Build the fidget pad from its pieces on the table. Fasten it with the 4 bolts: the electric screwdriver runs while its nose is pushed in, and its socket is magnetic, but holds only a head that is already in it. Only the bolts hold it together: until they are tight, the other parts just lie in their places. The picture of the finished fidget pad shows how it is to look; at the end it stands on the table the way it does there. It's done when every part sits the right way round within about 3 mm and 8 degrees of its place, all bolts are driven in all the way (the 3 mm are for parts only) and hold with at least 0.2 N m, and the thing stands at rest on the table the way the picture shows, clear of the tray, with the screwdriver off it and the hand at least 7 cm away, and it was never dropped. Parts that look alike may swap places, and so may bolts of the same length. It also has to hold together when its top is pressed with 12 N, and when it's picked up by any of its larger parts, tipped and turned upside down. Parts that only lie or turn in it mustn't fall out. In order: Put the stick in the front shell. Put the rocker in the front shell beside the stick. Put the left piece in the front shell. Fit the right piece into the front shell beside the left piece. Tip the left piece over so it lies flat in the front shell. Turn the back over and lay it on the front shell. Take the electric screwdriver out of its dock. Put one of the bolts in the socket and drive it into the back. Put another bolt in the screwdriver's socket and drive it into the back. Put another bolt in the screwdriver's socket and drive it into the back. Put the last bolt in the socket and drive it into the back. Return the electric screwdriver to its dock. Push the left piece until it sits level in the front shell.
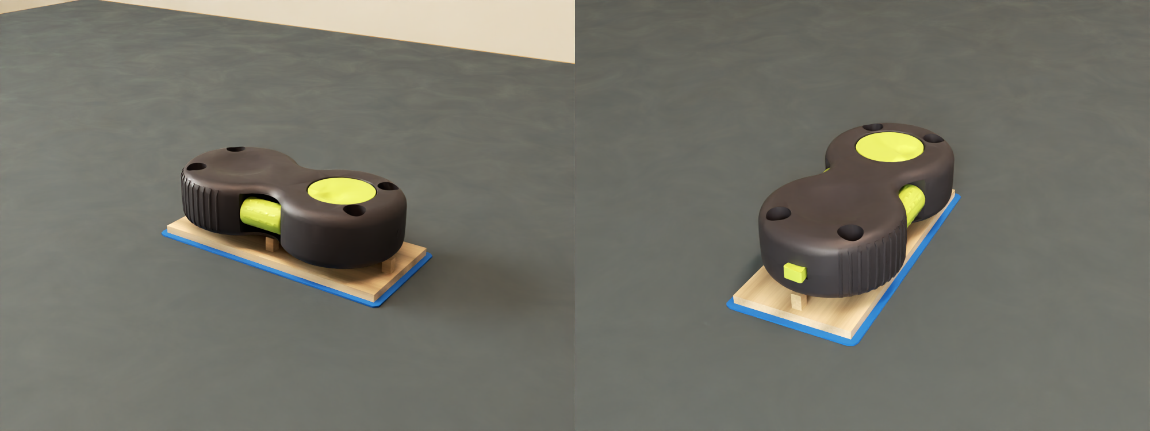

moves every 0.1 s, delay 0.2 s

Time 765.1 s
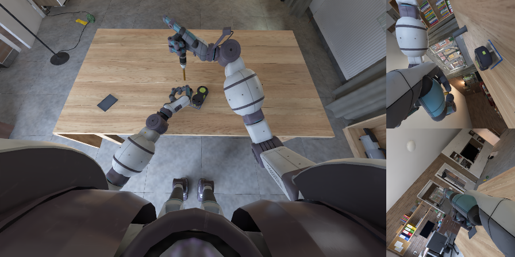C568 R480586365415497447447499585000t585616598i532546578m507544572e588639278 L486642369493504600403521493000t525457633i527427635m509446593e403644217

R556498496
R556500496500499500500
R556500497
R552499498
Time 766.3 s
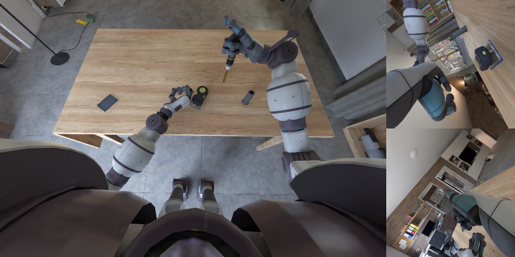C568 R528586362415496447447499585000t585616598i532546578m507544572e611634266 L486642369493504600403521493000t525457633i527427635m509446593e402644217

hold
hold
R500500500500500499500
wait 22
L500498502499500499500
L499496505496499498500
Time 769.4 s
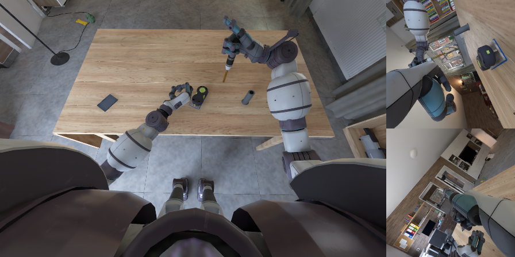C568 R528586362416496446446499584000t585616598i532546578m507544572e611634267 L485640373491513599404525488000t525457633i527427635m509446593e387637233

L492489521481496494500
L492493521481496494500
L493498521481496493500
L492502522481496493500
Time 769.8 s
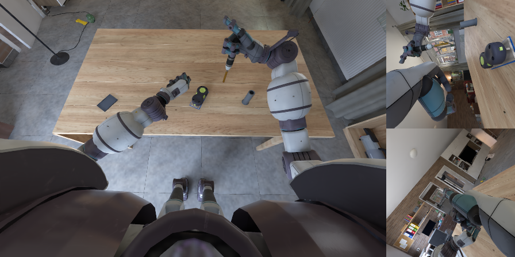C568 R528585362416496446446500584000t585616598i532546578m507544572e611634266 L482637380488535593407528477000t525457633i527427635m509446593e375626251

R500499500 L492504523481496493500
L492504523481496493500
L492507523481496493500
L491508523481496493500
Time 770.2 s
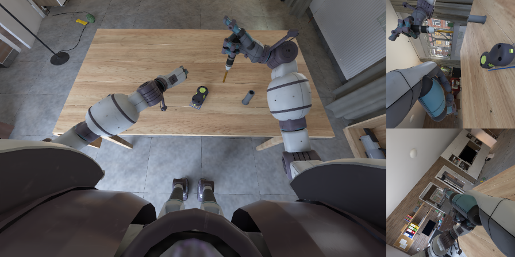C568 R528585362416496446446500584000t585616598i532546578m507544572e611634266 L478639388487559580412530464000t525457633i527427635m509446593e370617267

L491513522481496493500
L491516523482496493500
L491519524481496493500
L490519525481496493500
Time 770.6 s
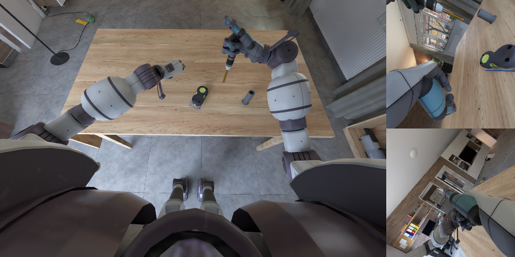C568 R528585362416496446446500584000t585616598i532546578m507544572e611634267 L475644397490579561417527451000t525457633i527427635m509446593e369609280

L491521525481496493500
L491525524482496494500
L492528524482496493500
L491531523482496493500
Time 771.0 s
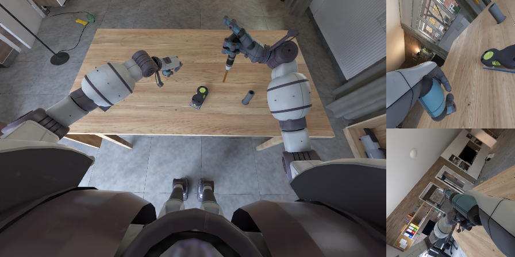C568 R528585362416496446446500584000t585616598i532546578m507544572e612634267 L471654406495593538423520440000t525457633i527427635m509446593e371603290

L491535523481496493500
L491538523482496494500
L492538521484496494500
L493535518486496495500
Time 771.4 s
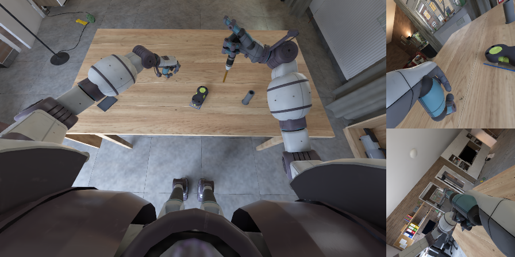C568 R528585362416496446446500584000t585616598i532546578m507544572e612634267 L468668415503599512428511432000t525457633i527427635m509446593e377602300

L494525513490497496500e521503515
L497515508494498498500
L498506504497499499500
hold
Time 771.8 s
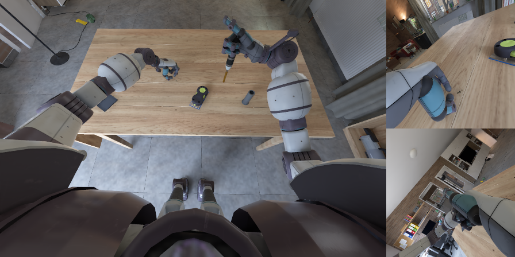C568 R528585362416496446446500584000t585616598i532546578m507544572e611634266 L465681420510599494431503427000t525457633i527427635m509446593e388604308

L499501500
hold
hold
hold
hold
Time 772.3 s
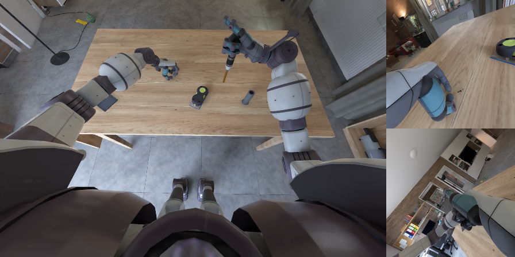C568 R528586362416496446446500584000t585616598i532546578m507544572e611634267 L465682421511599493432502427000t525457633i527427635m509446593e390604310

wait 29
L502500499
L504501498
L507503496
L509505494
L510506493
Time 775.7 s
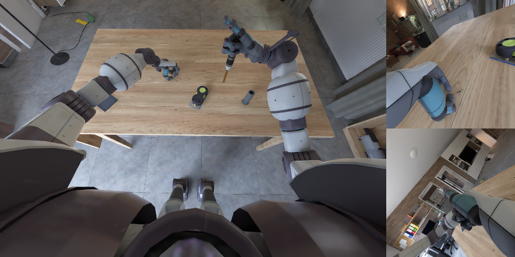C568 R528586362416496446446500584000t585616598i532546578m507544572e611634267 L466682421511599493432502427000t525457633i527427635m509446593e390604310

L508506495
L504505497
L501504499
hold
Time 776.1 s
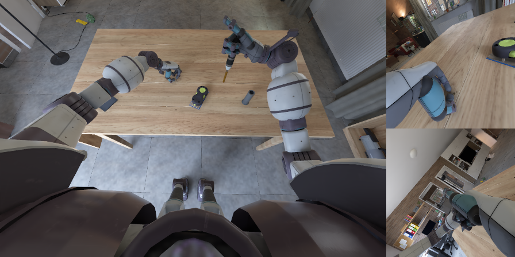C568 R528586362416496446446500584000t585616598i532546578m507544572e611634267 L470684419511599493432502427000t525457633i527427635m509446593e391606309

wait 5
L500500499
L501501498
hold
L500502499
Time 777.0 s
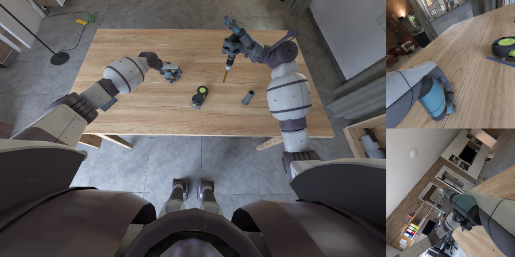C568 R528586362416496446446500584000t585616598i532546578m507544572e611634267 L470685418511599493432502427000t525457633i527427635m509446593e391606309

hold
L499503499
L500500500t499500500
hold
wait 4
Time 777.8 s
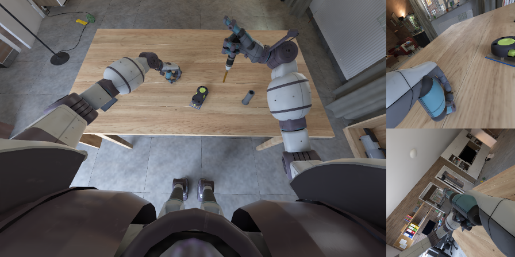C568 R528586362416496446446500584000t585616598i532546578m507544572e611634267 L470685418511599493432502427000t524456633i527427635m509446593e391606308

Lt500501501
L500501500
Lt500499501i500502500
L500502499t500495500i501505500
hold
L500502500i501505500
L500502500500501501500t500497500i500504500
Lt500497500
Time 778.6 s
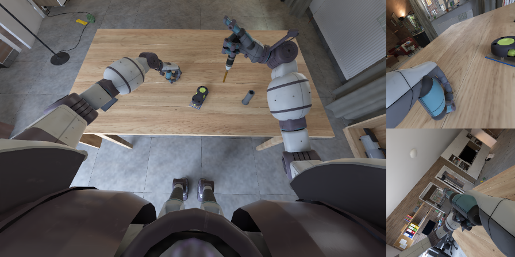C568 R528586362416496446446500584000t585616598i532546578m507544572e612634267 L470686418511599493432502427000t524452633i528432635m509446593e391606309

L500502499500500500500t500501500i500501500
Lt501498499i501503499m500500498
Lt501497498i501505498m500501496
L499499499
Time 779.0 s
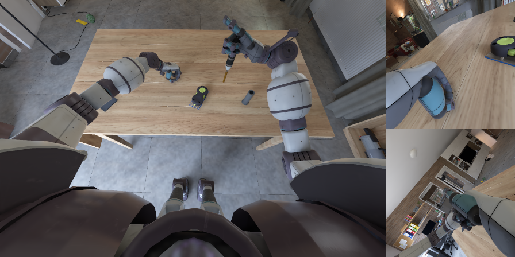C568 R528586362416496446446500584000t585616598i532546578m507544572e611634267 L470686418510599493431502427000t524451633i528434636m509446593e391606309

L500497499m500500496
L500494499t500497499i500502499m500500496
L500492500m500500496
L499492500m500500496
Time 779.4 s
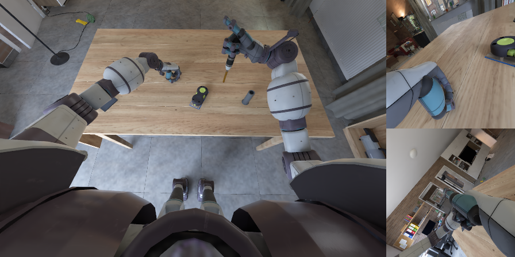C568 R528586362416496446446500584000t585616598i532546578m507544572e611634266 L470685418510599493431502427000t524451633i528435635m509446588e391606308

L500494500m500499497
hold
hold
hold
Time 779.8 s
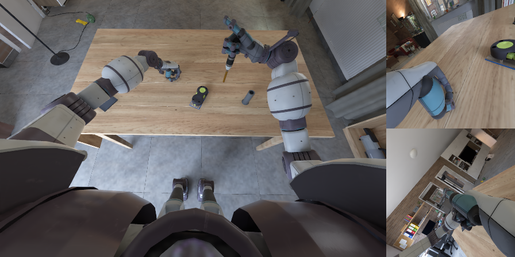C568 R528585362416496446446500584000t585616598i532546578m507544572e611634267 L470682418510599493431502427000t524451633i528435635m509446583e390605308

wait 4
R498500500 L500499500
R493500500 L500495500
R485500501 L501490500
R473500501 L501483499
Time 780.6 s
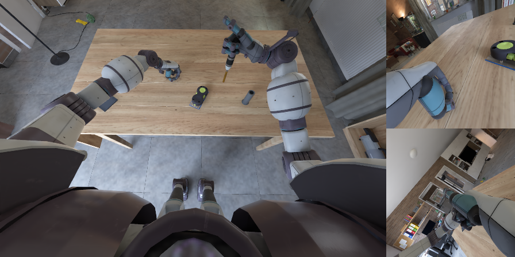C568 R527586362416496446446500584000t585616598i532546578m507544572e611634267 L470682418510599493431502427000t524451633i528435635m509445583e390605308

R461500502 L499478497
R451498503 L493472492
R446497505 L486470486
R445498505 L480472476
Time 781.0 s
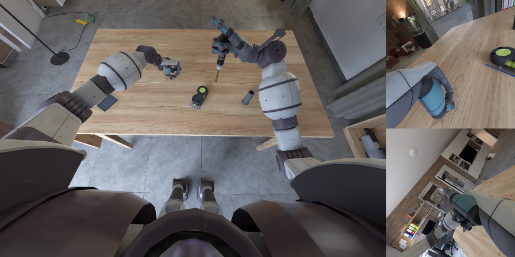C568 R515586363416496446446500584000t585616598i532546578m507544572e606635269 L470674417510599493431502427000t524451633i528435635m509445583e387603308

R446499504 L476476467e462484476
R447499503 L472481460
R448499502 L469485455
R451499502 L467493453
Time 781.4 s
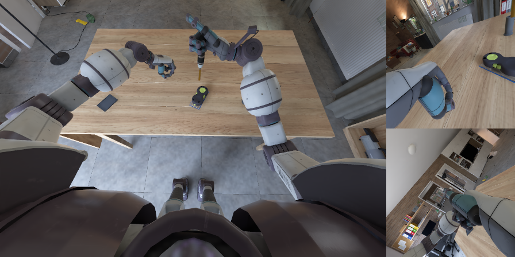C568 R493585365416496446446500584000t585616598i532546578m507544572e595637276 L462663406510599494431502427000t524451633i528435635m509445583e375598301

R456500502 L468497454
R468500501 L472501459
R481501501 L478503467
R493501501 L485504477
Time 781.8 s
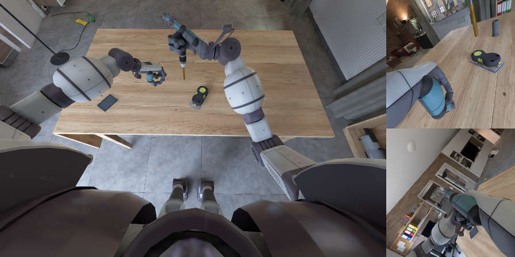C568 R474585365416496446446499584000t585616598i532546578m507544572e584638281 L449660388510599494432503427000t524451633i528435635m509445583e359591286

L491503486
L496502493
hold
hold
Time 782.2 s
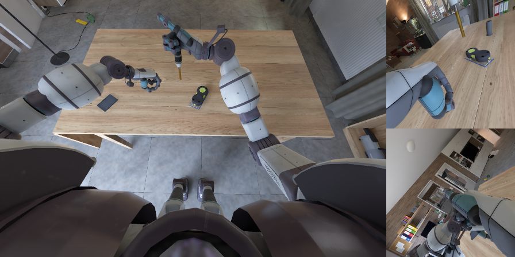C568 R470585366416496446446499584000t585616598i532546578m507544572e581639283 L443662379510599493431502427000t524451633i528435635m509445583e352587277

L500500500
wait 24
Lt501497498
hold
hold
hold
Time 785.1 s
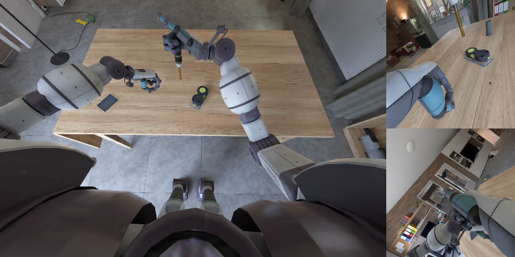C568 R470585366416496446446500584000t585616598i532546578m507544572e581639282 L443662379510599493431502427000t524451633i528435635m509445583e351586276

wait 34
L501500500499500499500
L503499500498500498500
L506498500495500496500
L509497501491500494500
L513496501488500492500
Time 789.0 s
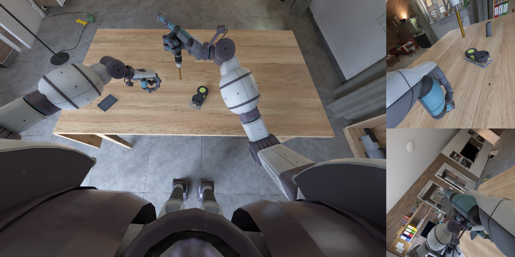C568 R470585366416496446446500584000t585616598i532546578m507544572e581639282 L444661379512599491431502427000t524451633i528435635m509445583e352587277

L515495502486500490500
L516496501484500489500e513509516
L517496501484500488500
L517496501484500488500
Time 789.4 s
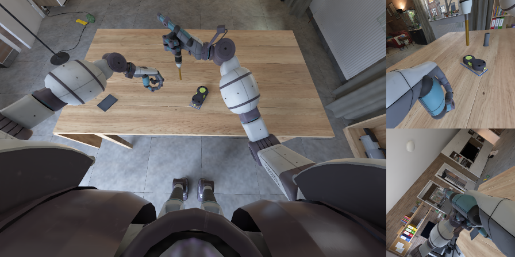C568 R470585366416496446446500584000t585616598i532546578m507544572e581639282 L450659379524593474431498427000t524451633i528435635m509445583e355590281

L518495502484500488500
L517495502484500489500
L517496501484500489500
L517496501485500488500
